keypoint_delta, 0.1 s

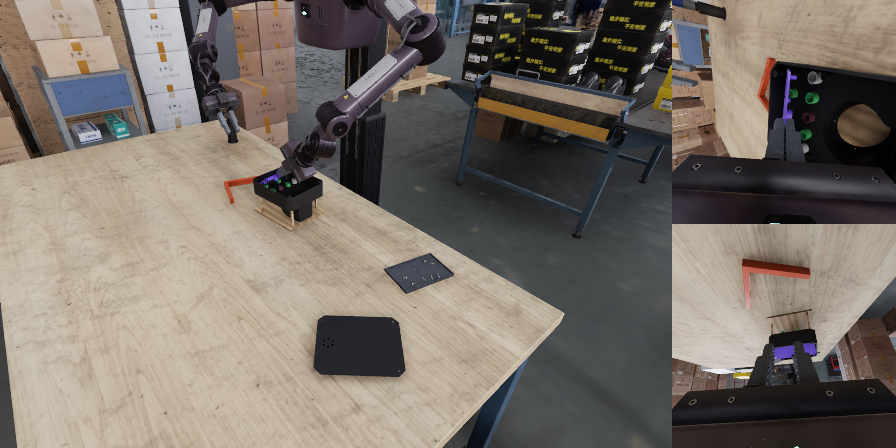R -344 444 1234, 44 71 -55, 79 0 62, 24. L -157 505 1038, -58 63 51, 47 78 -42, 0. Base. Camera 1394, 1 55 83, 100 -1 0

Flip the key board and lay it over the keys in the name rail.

R500500500 L498504502499498501503505498 B500500500
